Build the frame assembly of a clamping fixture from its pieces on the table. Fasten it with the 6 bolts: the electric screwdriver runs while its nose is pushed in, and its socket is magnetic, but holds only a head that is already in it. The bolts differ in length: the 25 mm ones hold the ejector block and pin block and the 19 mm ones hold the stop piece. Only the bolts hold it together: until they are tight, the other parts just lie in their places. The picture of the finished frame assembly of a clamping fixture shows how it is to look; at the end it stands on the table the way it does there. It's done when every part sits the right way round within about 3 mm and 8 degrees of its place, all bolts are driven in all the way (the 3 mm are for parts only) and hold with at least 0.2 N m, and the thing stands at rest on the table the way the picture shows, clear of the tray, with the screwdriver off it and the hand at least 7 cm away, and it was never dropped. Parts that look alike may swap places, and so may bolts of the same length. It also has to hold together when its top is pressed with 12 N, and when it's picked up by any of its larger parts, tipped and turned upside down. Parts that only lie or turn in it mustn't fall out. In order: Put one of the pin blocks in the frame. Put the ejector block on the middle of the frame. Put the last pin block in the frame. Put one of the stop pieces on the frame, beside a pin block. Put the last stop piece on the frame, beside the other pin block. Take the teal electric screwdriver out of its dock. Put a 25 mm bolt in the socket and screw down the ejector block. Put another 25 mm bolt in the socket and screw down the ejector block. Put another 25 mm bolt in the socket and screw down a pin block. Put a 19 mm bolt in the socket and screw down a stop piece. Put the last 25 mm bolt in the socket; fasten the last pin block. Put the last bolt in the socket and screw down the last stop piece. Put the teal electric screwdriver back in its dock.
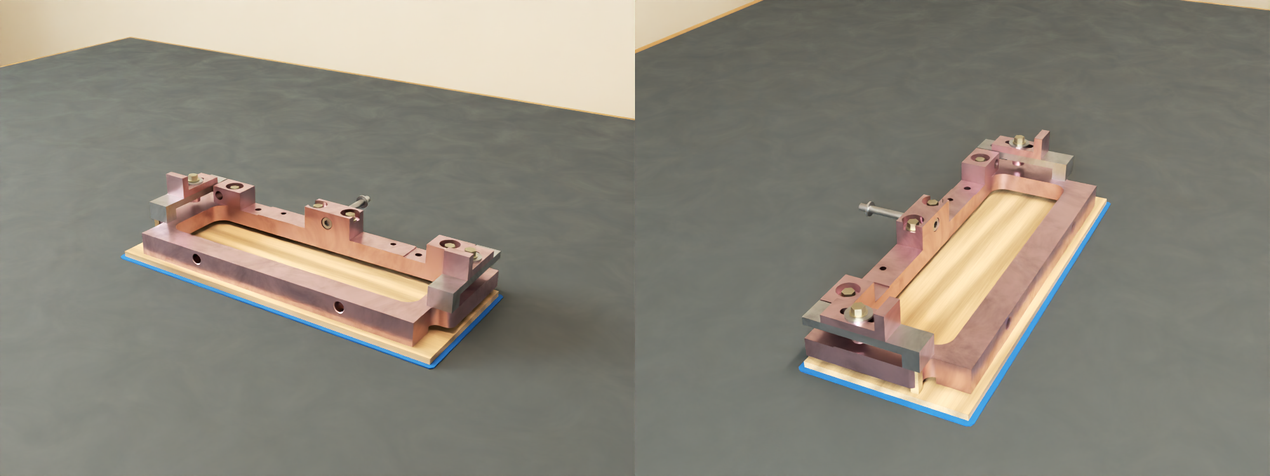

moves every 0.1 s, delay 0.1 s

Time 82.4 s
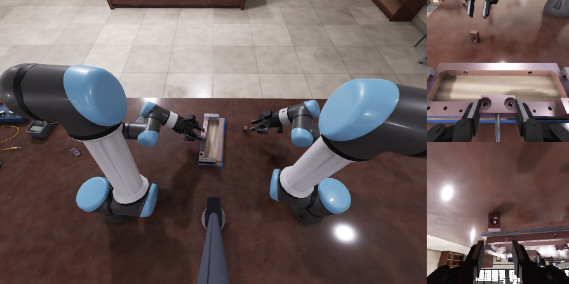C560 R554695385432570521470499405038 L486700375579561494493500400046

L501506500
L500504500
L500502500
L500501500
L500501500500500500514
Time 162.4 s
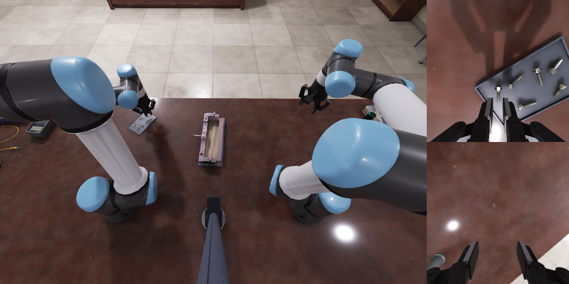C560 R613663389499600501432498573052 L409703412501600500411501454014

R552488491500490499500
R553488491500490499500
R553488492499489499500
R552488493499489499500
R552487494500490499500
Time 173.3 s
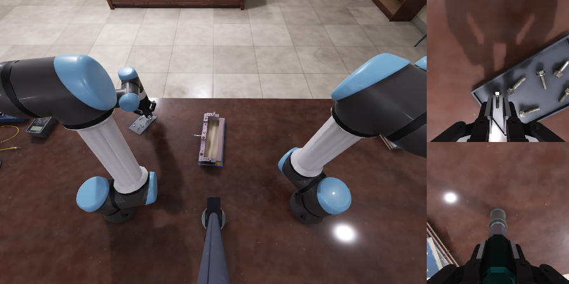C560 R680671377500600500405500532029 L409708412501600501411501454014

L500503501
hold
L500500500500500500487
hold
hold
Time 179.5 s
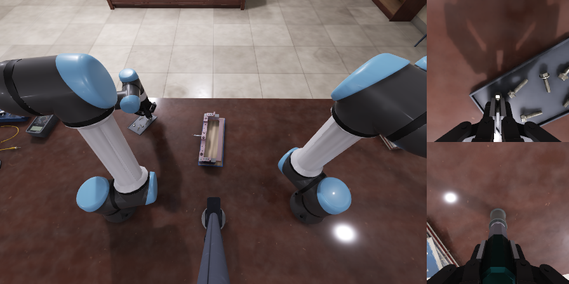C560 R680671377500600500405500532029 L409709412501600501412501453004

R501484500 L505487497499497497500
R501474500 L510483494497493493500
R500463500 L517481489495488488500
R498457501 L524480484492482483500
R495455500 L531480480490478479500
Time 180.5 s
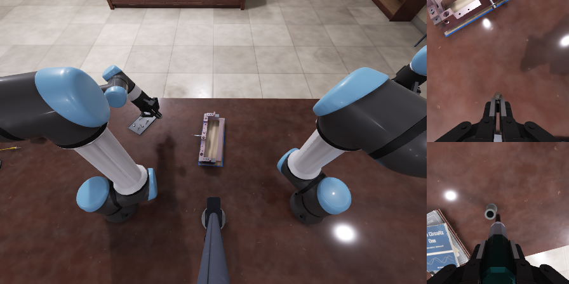C560 R672639378500600502405500531029 L431691398550586492455518412004

R451478503504498502500 L529484482486478479500
R449480503504498502500 L524485485487480481500
R450482503503498502500 L518489489490486486500
R450484504503498502500 L511493492493491491500
R449486504503498503500 L506497496
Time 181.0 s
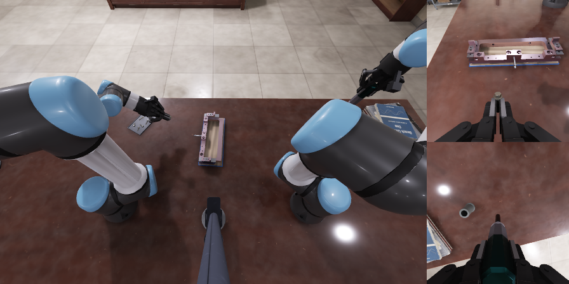C560 R648628379499600507404497528029 L444683390576565498494505400004

R449488504503498503500 L502499498499499498500
R449491505503497504500
R448492504503497504500 L500500500
R447493504503498504500
R446493503503498504500
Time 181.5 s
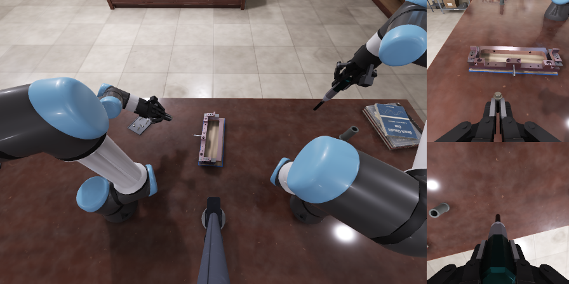C560 R618622381493599513403490523029 L446682388580560500499501400004

R446496504503497504500
R446497505503497504500
R444497504502498505500
R445496504502498505500
R446496504502497505500
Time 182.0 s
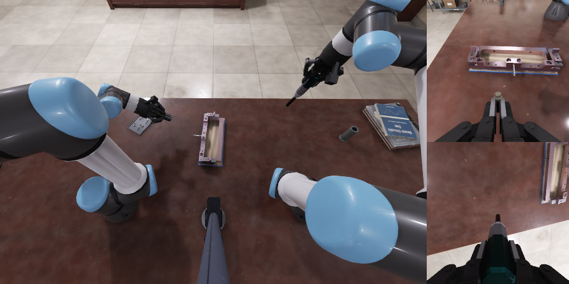C560 R589620383487598516403484519029 L446682388580560500499501400004

R448497504502497506500
R447498504501497506500
R447499504501497506500
R447500503500497506500
R446500504500497506500
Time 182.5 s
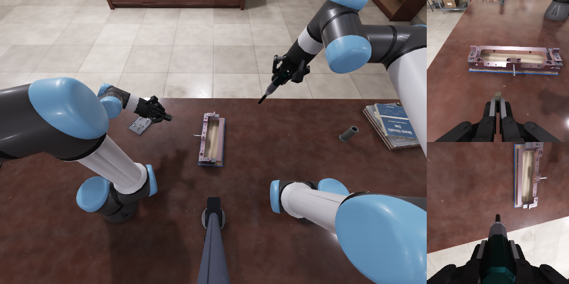C560 R560619385478596517404475513029 L446682388580560500499501400004

R446500504500497506500
R448501504500496506500
R448503503499496506500
R448504502499497506500
R448505502499497506500
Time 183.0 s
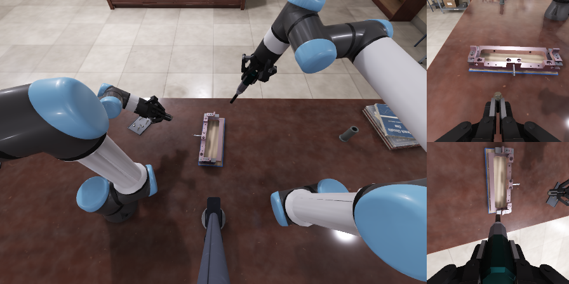C560 R532620386468594514406467508029 L446682388580560500499501400004

R448507503498497506500
R448511504498496506500
R449514505498496505500
R448515505497497505500
R447516504497497505500
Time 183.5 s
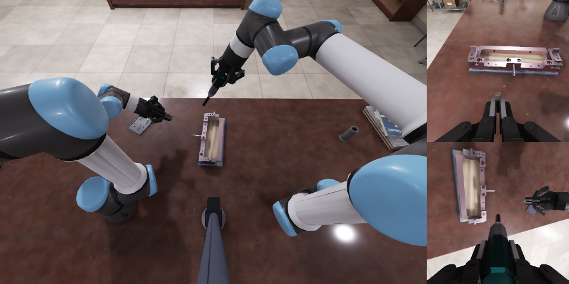C560 R504625387460591509409459504029 L446682388580560500499501400004

R450519503497497505500
R454522503497497505500
R462522503498497505500
R471521502
R482516501499499502500
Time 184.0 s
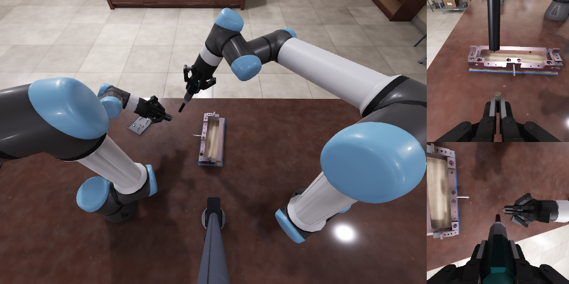C560 R478635389453588501412453501029 L446682388580560500499501400004

R490511501
R496505502
hold
hold
R501499500
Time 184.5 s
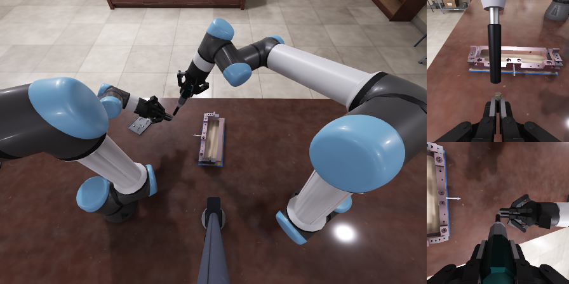C560 R473640389452588500412452501029 L446682388580560500499501400004

hold
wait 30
R499500500
R497502499
R495504499
R494504498
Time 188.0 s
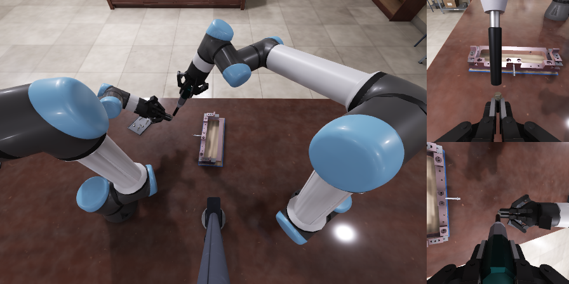C560 R472641389452588500412452501029 L446682388580560500499501400004

R495504499
R496504499
R498503499
R499501500
hold
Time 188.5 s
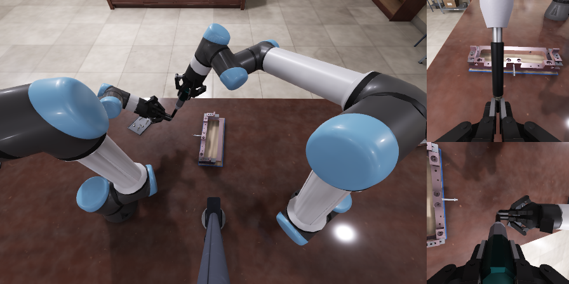C560 R470643388452588500412452501029 L446682388580560500499501400004

R500500500
hold
hold
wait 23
R500501500
R501501501
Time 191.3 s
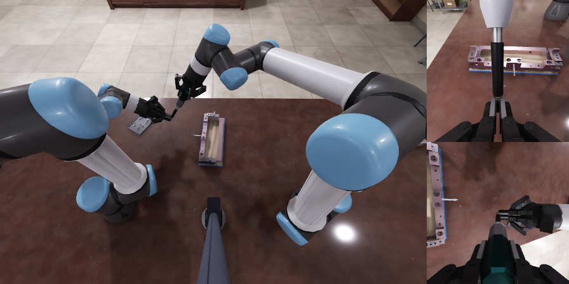C560 R470643388452588500412452501029 L446682388580560500499501400004

L500499500
hold
R499501500
R498501499
R498502499
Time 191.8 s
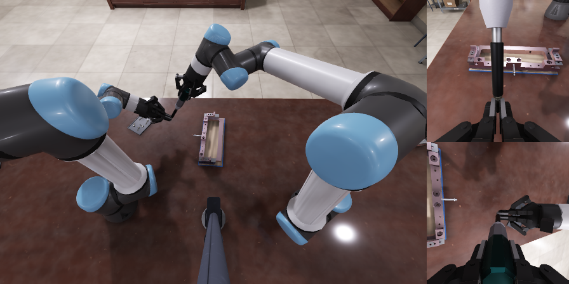C560 R470644388451587499413451501029 L446682388580560500499501400004

R498503500
R498504500
R498505500
R498504500
hold
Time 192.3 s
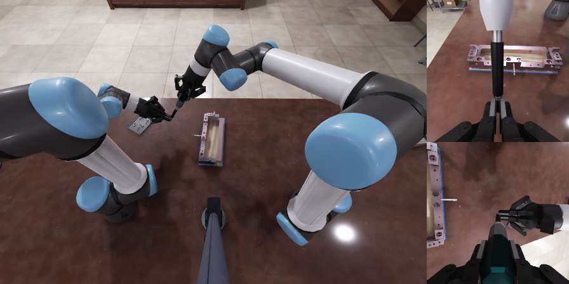C560 R470644388452588500412452501029 L446682388580560500499501400004

R499501500
R500499500
hold
hold
R500501500
hold
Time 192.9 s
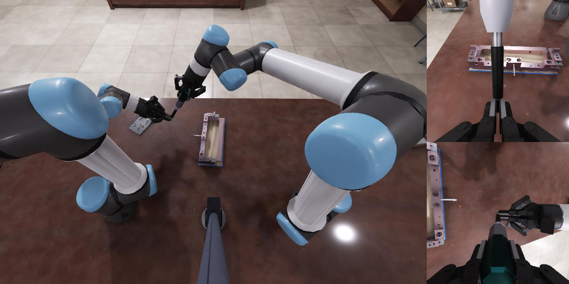C560 R469644388452588500412452501029 L446682388580560500499501400004

hold
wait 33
R500500500 L500500500500500500514
L500500500500500500512
R500499500
hold
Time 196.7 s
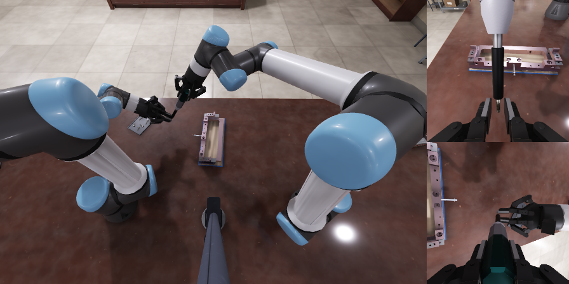C560 R470645388452588500412452501029 L446682388580560500499501400018

hold
hold
R501498500 L499499500
R501497500 L497497500
R503496500 L492496501499499501500
R507494499500500498500 L483496503497498504500
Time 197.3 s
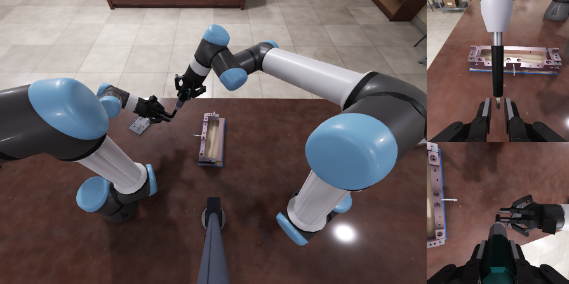C560 R470644388452588500412452501029 L446681388580560500499501400018

R513493496500501494500 L474499507494497509500
R521495492500501487500 L467505512490495515500
R528501488499500480500 L461512516487492521500
R532510486499500475500 L457518519486488526500
R531516485500500475500 L455521521487484529495
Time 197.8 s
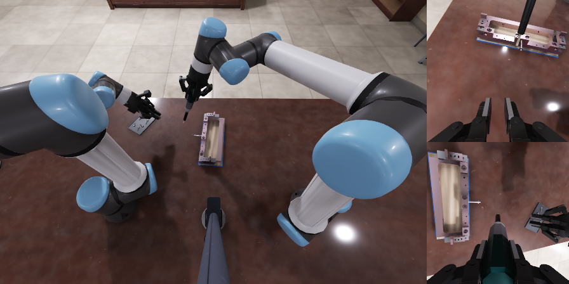C560 R481643384473596499404473502029 L428684394562578496512485402018

R523518488500499480500 L454521522490481530500
R515517492500499486500 L455519522494480530500
R508514496 L456520521497478529500
R502508498500500498500 L460520519500479525500
R500504499 L468520515501482520500
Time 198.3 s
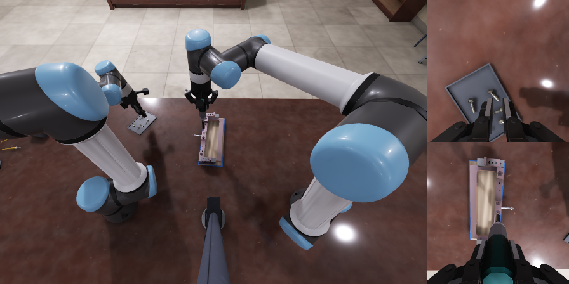C560 R490652380499600500400499501029 L405695405518598497554488416013

L478519511502487515500
L488515506502493509500
L495511502
L499506500501499502500
hold
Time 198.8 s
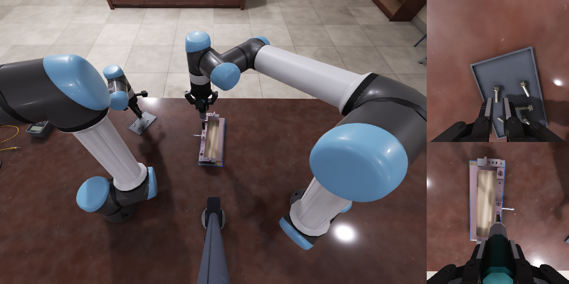C560 R490653380499600500400499501029 L396703409501600500568499426013

L500500500
hold
hold
hold
hold
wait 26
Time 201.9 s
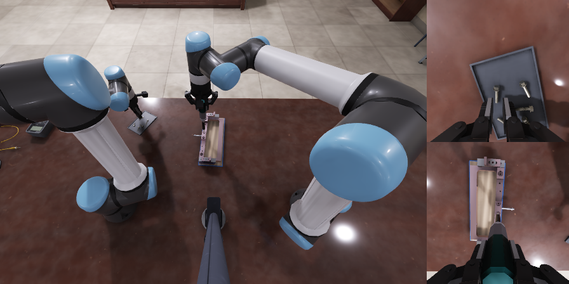C560 R490653380499600500400499501029 L396704409500600500568500427013

hold
R500500500
R500502500
R500504500
R500506500
R500506500
R500506500
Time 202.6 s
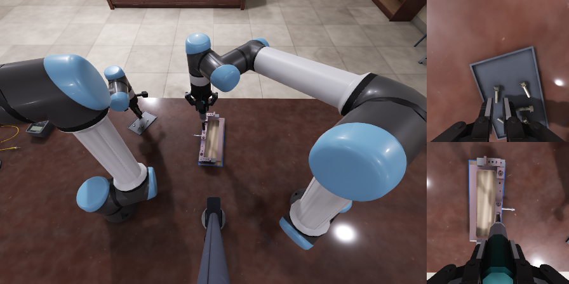C560 R490654380499600500400499501029 L396704409500600500568500427013

R500506500
R500506500
R500505500
R500505500
R500505500
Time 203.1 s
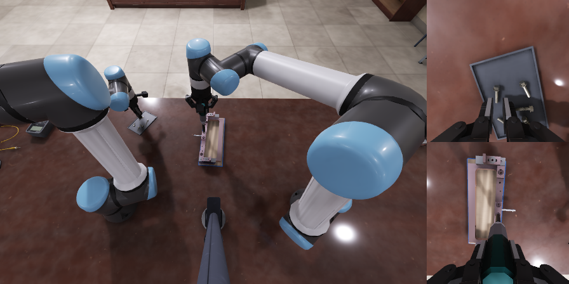C560 R490658380499600500400499501029 L396704409500600500568500427013

R500505500
R500505500
R500505500
R500506500
hold
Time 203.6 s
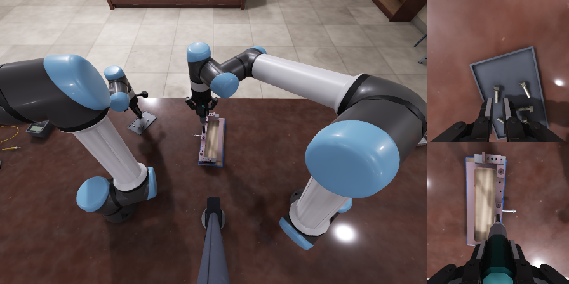C560 R489661380499600499400499501029 L396703409500600500568500427013

hold
R500504500
hold
hold
R501505499
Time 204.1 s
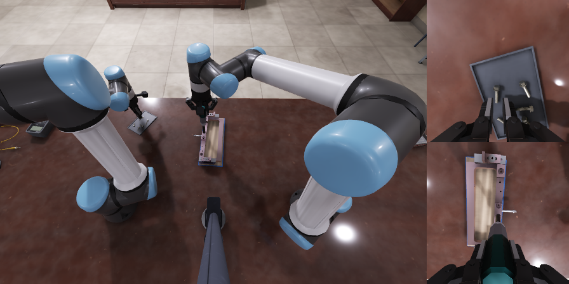C560 R489662380500600499400500501029 L396703409500600500568500427013

hold
R500504500
R500504500
R500505500
hold
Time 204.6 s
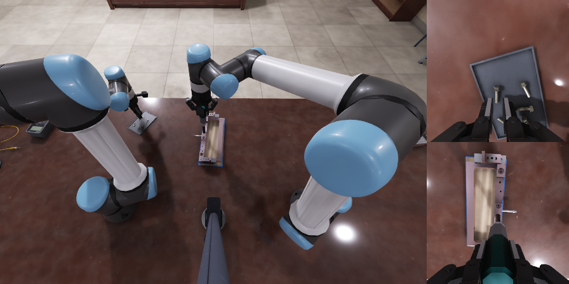C560 R489662380500600499400500501029 L396703409500600500568500427013

hold
hold
hold
hold
hold
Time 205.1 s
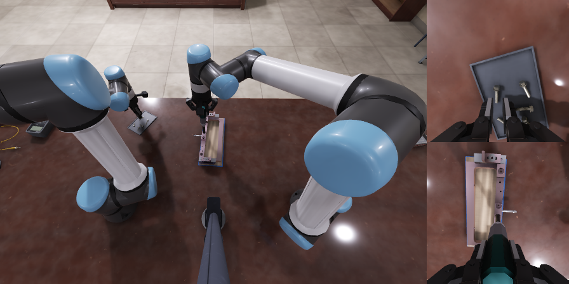C560 R489662380500600499400500501029 L396703409500600500568500427013

R500504500 L500502500
R500505500 L500504500
L500507500500501500500
L499509500
L499510500
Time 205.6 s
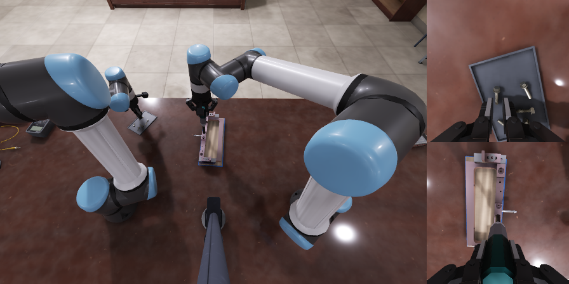C560 R489663380500600499400500501029 L396705409500600500568500426013

R500505500 L500509500
L500506500
L500503500
L500502500
L500501500500501500487
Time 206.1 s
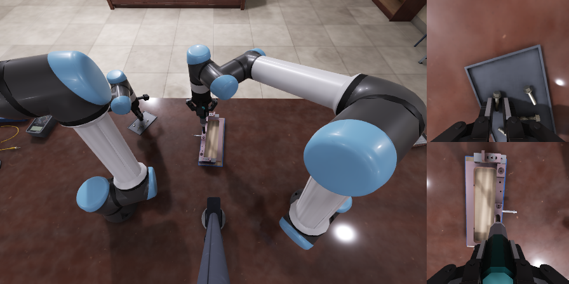C560 R489663380500600499400500501029 L396709409500600500567500426013

R500505500
hold
hold
hold
R501505500
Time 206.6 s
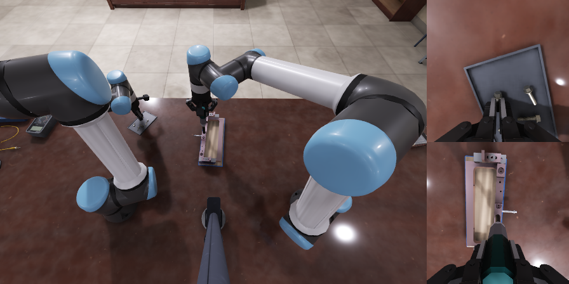C560 R489663380500600499400500501029 L396709409500600500567500425004

hold
hold
hold
hold
hold
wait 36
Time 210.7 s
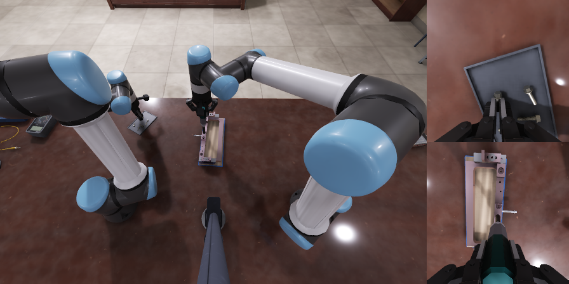C560 R490663380499600499400499501029 L396709409500600500567500425004

hold
hold
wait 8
R500504500 L500499500
R500503500 L500496500
R500499500 L502492499500500499500
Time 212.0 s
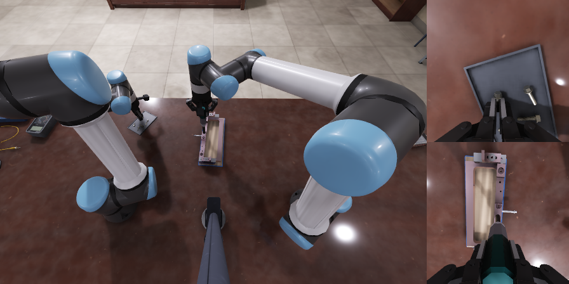C560 R490663380499600499400499501029 L396709409500600500567500425004

R500494500 L507487497499503496500
R499487501 L513483494499507492500
R497477502500500503500 L523481490499512487500
R493469505500500508500 L533480487500516482500
R486466509500501515500 L541480484501519478500
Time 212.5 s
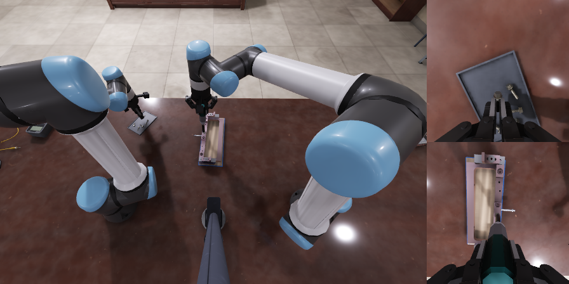C560 R489658380498600499400498501029 L402702406511599499558493419004

R479466513500501520500 L545481482503520475500
R474467517500500524500 L547481482505519473500
R473473517500500524500 L547481482507517473500
R477483513501499519500 L546481481509515473500
R483494508501499513500 L544481481511513475500
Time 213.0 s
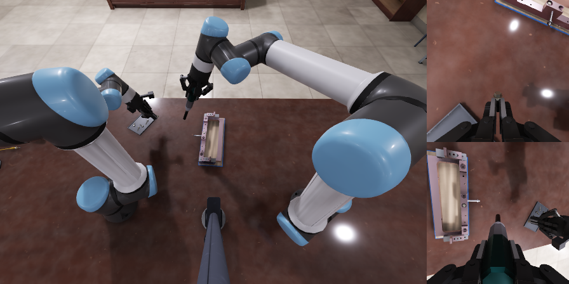C560 R478641387463593499407463502029 L426691397551586496521483404004

R489502504 L541482483511511477500
R495505502500500503500 L534485487510508480500
L525490491508505485500
L516494494505502491500
R500499500 L507497497502501495500
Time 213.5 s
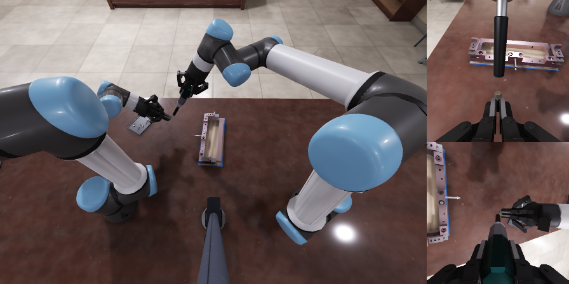C560 R472641389452588500412452501029 L445683389578563499500498400004

L502499499
hold
hold
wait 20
R499500499
R498502498
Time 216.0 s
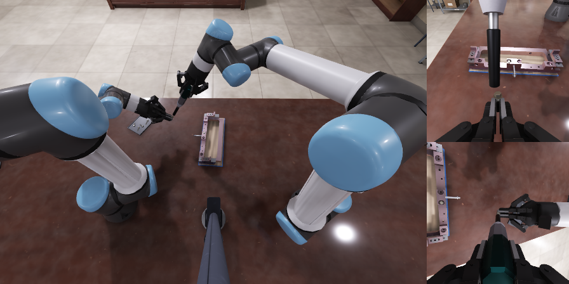C560 R472641389452588500412452501029 L447682388580560500500500400004

R497504498
R496505498
R497504498
R498503499
hold
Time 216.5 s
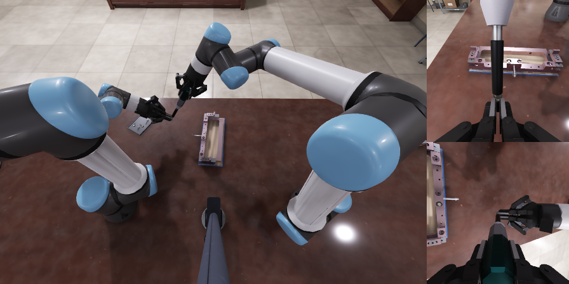C560 R471643388452588500412452501029 L447682388580560500499500400004

hold
L500499500
hold
L500499500501500500500
hold
L500500500500500500500
hold
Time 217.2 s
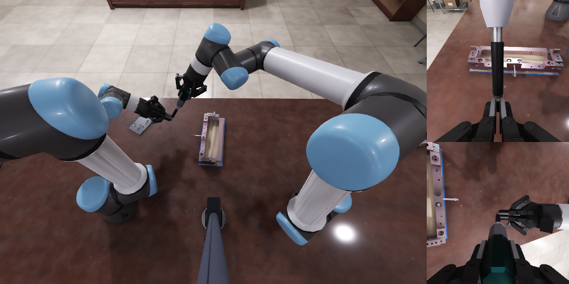C560 R471643388452588500412452501029 L447682388580560500500501400004

hold
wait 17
R500501500
R501501501
hold
hold
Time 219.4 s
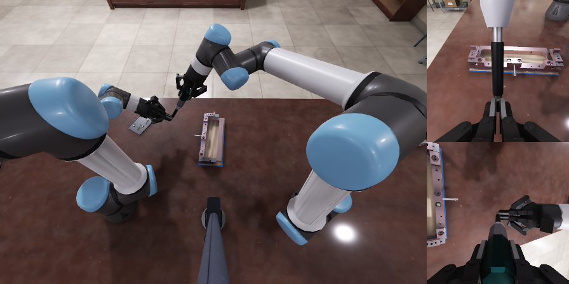C560 R471644388452588499412452501029 L447682388580560500500501400004

R499500500
R498501500
R498502500
R498503500
R497504500
